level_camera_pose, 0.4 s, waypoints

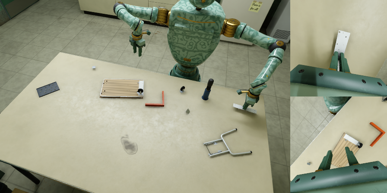R -48 843 1120, -1 100 0, 67 0 -74, 42. L 677 1052 811, -1 100 -1, 39 1 92, 7. Base. Camera 1854, 0 76 65, 100 -1 0
R488711530499600500567500426042 L669763453499600499539501592007 B500500500

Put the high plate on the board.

L669722453499600499539501592000
